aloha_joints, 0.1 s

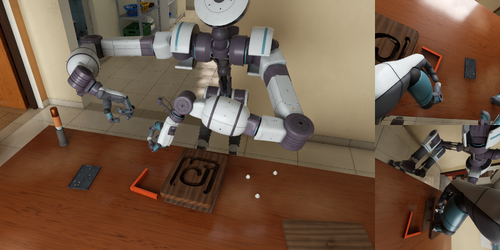R joints 91 85 -58 114 -44 79 47, 550 -340 244, 42 48 -77, -80 60 -6, 15, tips 24 33 133, 26 83 135, 9 54 92. L joints 100 24 -77 118 -115 74 -44, 561 -218 174, -30 -77 -56, -68 -23 69, 3, tips 25 -41 133, 27 -72 136, 9 -55 81. Torso joints 392. Base. Camera 1539 244 971, -79 -23 -56, -27 96 -2
[1.743, 0.414, -1.341, 2.067, -2.013, 1.291, -0.765, 0.02, 0.025, -0.041, 0.133, 0.027, -0.072, 0.136, 0.009, -0.055, 0.081, 1.581, 1.475, -1.011, 1.996, -0.769, 1.373, 0.822, 0.13, 0.024, 0.033, 0.133, 0.026, 0.083, 0.135, 0.009, 0.054, 0.092, 0.392, 0.000, 0.000, 0.000]

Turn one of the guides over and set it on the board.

[1.775, 0.395, -1.360, 2.057, -2.004, 1.351, -0.759, 0.00, 0.025, -0.044, 0.132, 0.028, -0.068, 0.133, 0.009, -0.055, 0.081, 1.601, 1.469, -1.005, 1.999, -0.801, 1.379, 1.016, 0.13, 0.024, 0.033, 0.133, 0.026, 0.083, 0.135, 0.009, 0.054, 0.092, 0.392, 0.000, 0.000, 0.000]
